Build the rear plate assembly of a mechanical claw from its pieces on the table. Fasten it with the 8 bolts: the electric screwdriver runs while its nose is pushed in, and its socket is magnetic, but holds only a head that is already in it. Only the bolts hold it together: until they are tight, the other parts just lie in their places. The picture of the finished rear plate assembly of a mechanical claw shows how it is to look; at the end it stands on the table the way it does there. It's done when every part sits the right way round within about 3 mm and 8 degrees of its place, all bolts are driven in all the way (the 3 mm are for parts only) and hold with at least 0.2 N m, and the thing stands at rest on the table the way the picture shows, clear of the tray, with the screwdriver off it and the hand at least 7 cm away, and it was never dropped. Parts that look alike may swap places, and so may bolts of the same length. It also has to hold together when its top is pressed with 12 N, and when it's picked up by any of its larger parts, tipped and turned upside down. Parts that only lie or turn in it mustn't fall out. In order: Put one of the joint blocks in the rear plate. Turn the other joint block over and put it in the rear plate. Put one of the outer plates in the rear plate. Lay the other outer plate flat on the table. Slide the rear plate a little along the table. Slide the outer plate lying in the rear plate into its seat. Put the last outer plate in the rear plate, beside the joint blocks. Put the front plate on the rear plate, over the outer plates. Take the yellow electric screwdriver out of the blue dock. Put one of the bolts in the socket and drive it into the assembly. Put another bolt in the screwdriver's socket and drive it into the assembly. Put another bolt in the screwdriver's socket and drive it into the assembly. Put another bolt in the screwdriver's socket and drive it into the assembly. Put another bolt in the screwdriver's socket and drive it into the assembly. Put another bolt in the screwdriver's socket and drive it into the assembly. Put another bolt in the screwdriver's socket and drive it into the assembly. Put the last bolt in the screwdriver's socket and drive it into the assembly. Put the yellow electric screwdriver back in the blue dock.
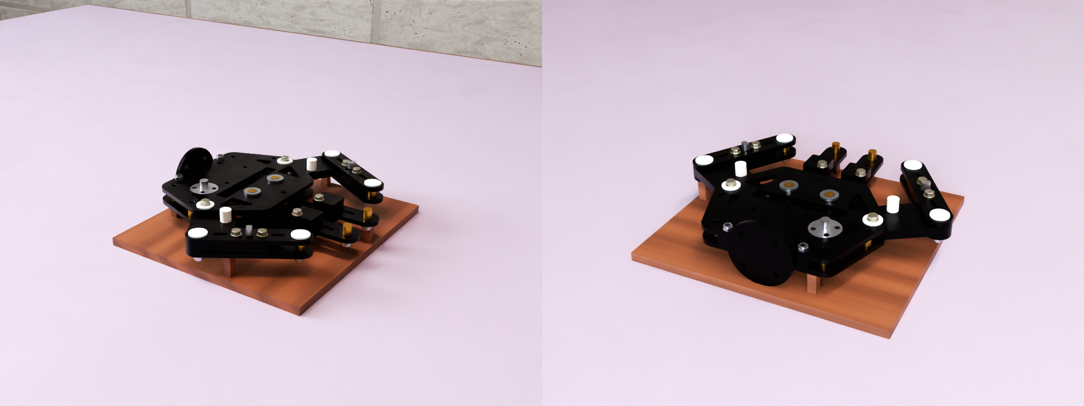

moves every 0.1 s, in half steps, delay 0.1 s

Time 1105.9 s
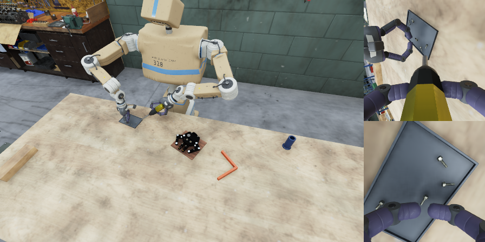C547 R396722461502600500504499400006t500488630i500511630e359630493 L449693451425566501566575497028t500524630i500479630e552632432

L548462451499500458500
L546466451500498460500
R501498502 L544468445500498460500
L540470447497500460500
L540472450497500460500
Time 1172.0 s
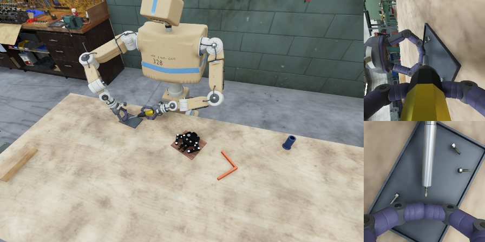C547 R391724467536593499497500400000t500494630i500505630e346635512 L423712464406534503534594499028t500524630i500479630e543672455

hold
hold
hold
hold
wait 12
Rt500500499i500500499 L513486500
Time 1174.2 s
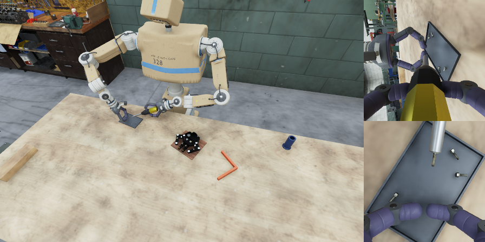C547 R392722466533594499511495401006t500488630i500511630e347633510 L434702461409541503541591499028t500524630i500480630e554665449

R523496480479426518500 L560450450499500468500e522406439
R523498480482422519500 L556456448498500464500
R523498480483420518500 L554460445498500461500
R521496482483420518500e536482451 L552462449498500461500
R521496482486418518500 L550464447498500461500
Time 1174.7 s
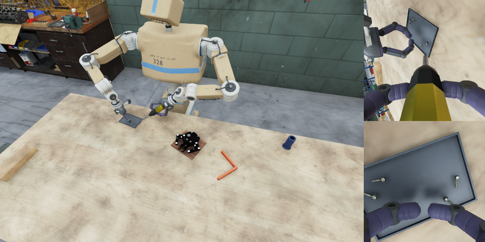C547 R397722461518598500574487434007t500488630i500511630e354630499 L449692448425567503567575497028t500524630i500480630e556640436

R521496482489418518500 L549464448497498460500
R521498482493422518500 L546468448497498460500
R520500483495424516500 L542466446497498460500
R516500485497438512500 L540470447498498461500
R513498490497454510500 L538470447498500461500
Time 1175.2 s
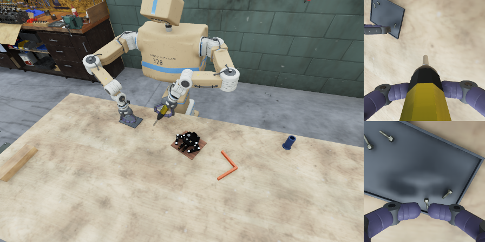C547 R401722456504600501600496493007t500488630i500511630e363627489 L460686436449586501586551497028t500524630i500479630e550623431

R506496495499474506500 L538476447498500461500e446432501
L537480450497498460500e440426507
R501498502 L537482450497498460500e434422515
Re504502495 L538486451497498460500e428432521
R501492502498500501500 L538484451498500467500i500523486e435440524
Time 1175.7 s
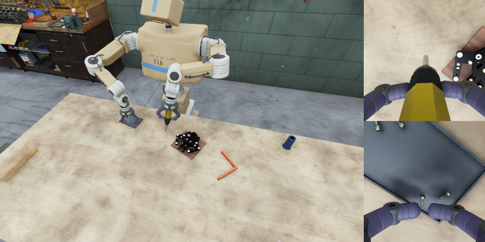C547 R402722455500600501600499509007t500488630i500511630e367626486 L472682421485599500599515497028t500523630i500479630e534601433

R502496503 L544496455497500472500e448456521
L542508463497498482500
L535510474498498491500
L525508486e502504499
L510500497
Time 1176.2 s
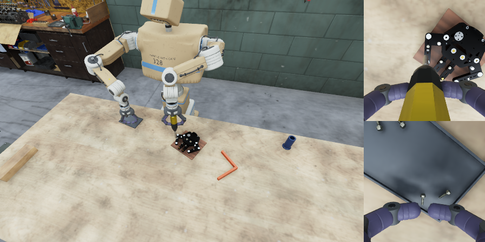C547 R402722455500600501600500509007t500488630i500511630e367626486 L481684412500600499600500497028t500523630i500479630e529596436

hold
hold
hold
hold
hold
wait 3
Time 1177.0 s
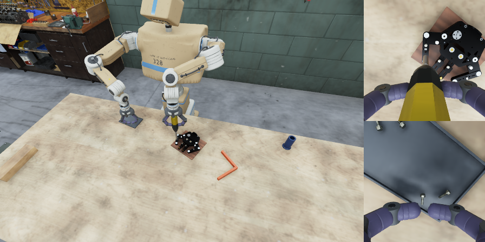C547 R402722455500600501600500509007t500488630i500511630e367626486 L481684412500600499600500497028t500523630i500479630e529596436

hold
hold
hold
hold
hold
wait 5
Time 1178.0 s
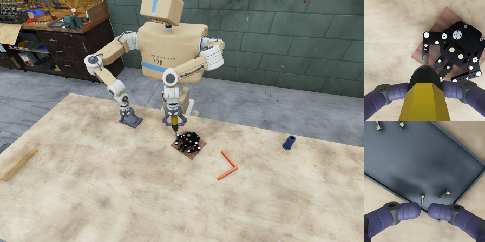C547 R402722455500600501600500509007t500488630i500511630e367626486 L481684412500600499600500497028t500523630i500479630e529596436

hold
hold
hold
hold
hold
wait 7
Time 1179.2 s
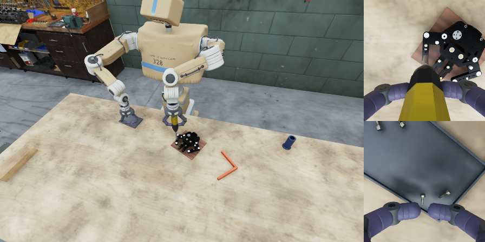C547 R402722455500600501600500509007t500488630i500511630e367626486 L481684412500600499600500497028t500523630i500479630e529596436

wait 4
L502498503
L500500507
L500502510
L502502509
L502504506
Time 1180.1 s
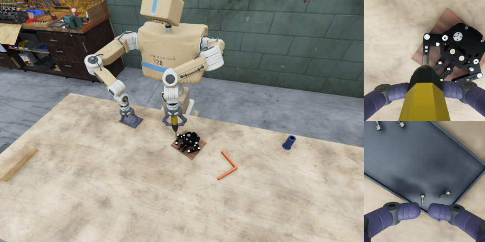C547 R402722455500600501600500509007t500488630i500511630e367626486 L481685413500600499600500497028t500523630i500479630e529597435

L504502505
L504502505
L502500503
L501500502
L501500502
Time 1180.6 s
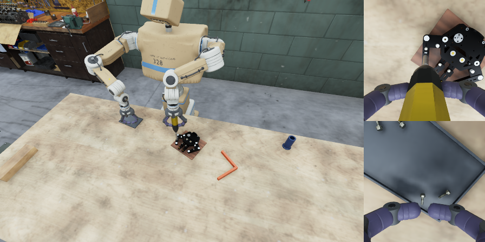C547 R402722455500600501600500509007t500488630i500511630e367626486 L481687413500600499600500497028t500523630i500479630e529598435

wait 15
Li500524485
hold
hold
hold
hold
hold
hold
hold
hold
hold
hold
hold
hold
L501498502
L501500502
L501502502
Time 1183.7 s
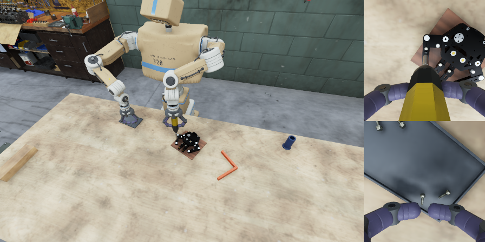C547 R402722455500600501600500509007t500488630i500511630e367626486 L481688413500600499600500497028t500523630i500479630e529598435

hold
L501498504t500484492
L501500504
L502500503
L501500502
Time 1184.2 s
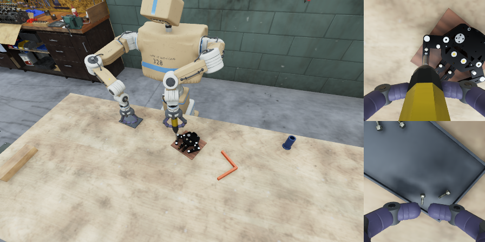C547 R402722455500600501600500509007t500488630i500511630e367626486 L481689413500600499600500497028t500523630i500479630e529599435

hold
hold
hold
hold
Le504530492
hold
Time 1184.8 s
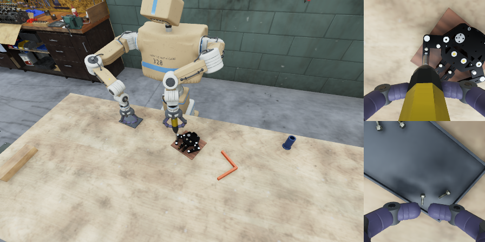C547 R402722455500600501600500509007t500488630i500511630e367626486 L481689413500600498600500497028t500524630i500479630e528599435

hold
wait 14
Lt500487494i500519489
L502500503t500491496i500514492
L502502503t500493497i500511494
Lt500495499i500509496
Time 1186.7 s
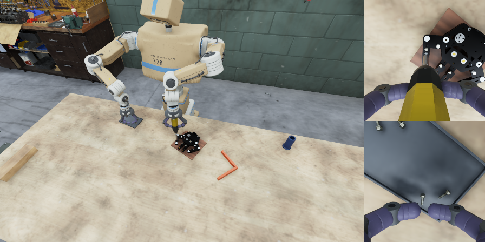C547 R402722455500600501600500509007t500488630i500511630e367626486 L481689413500600499600500497028t500524630i500479630e529602434

Lt500496499i500507497
L501502502t500497499i500506497
Lt500497499i500505498
L501502502501500502500
Lt500498500i500504499
hold
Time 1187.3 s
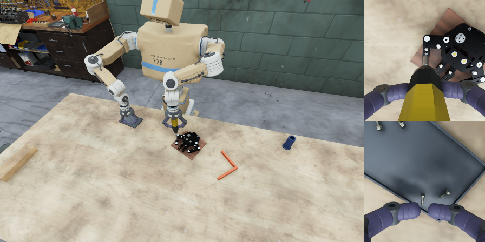C547 R402722455500600501600500509007t500488630i500511630e367626486 L481690413499600499600500497029t500524629i500478629e529603434

L502502503
Li500504499
hold
hold
Li500503499
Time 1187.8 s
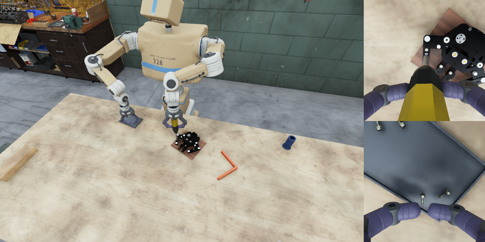C547 R402722455500600501600500509007t500488630i500511630e367626486 L481690413499600499600501497029t500524630i500478629e530603434

hold
hold
Le500542493
hold
hold
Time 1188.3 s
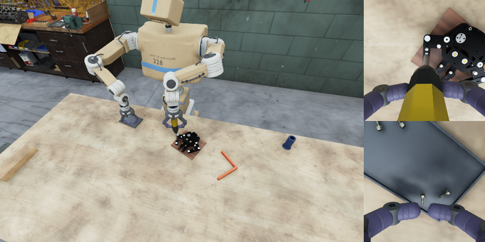C547 R402722455500600501600500509007t500488630i500511630e368625486 L481690413499600499600501497030t500524630i500478630e530608433

hold
Lt500495499i500509497
L502502503t500489496i500517492
Lt500484493i500524487
hold
Li500524487
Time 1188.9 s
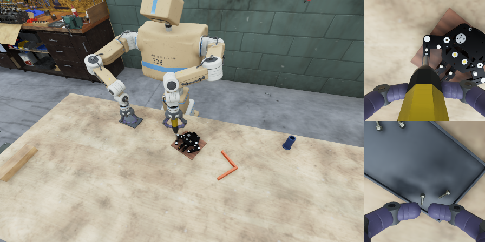C547 R402722455500600501600500509007t500488630i500511630e368625486 L481690413499600499600501497028t500523629i500479629e530608433

hold
L500502503
Lt500484492
L502502503
L502502503
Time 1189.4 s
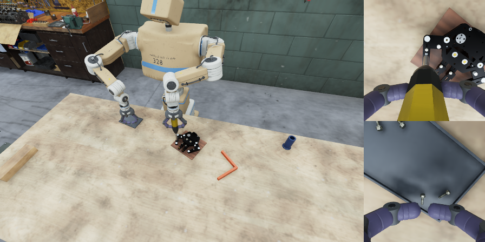C547 R402722455500600501600500509007t500488630i500511630e368625486 L481690413499600499600501497028t500523629i500479629e530608433

hold
hold
L502502503
hold
hold
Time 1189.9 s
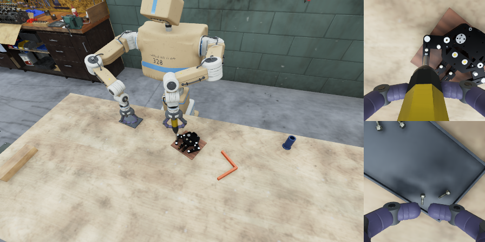C547 R402722455500600501600500509007t500488630i500511630e368625486 L481690413499600499600501497028t500523630i500479629e530608433

hold
L502502503
hold
hold
L500502503
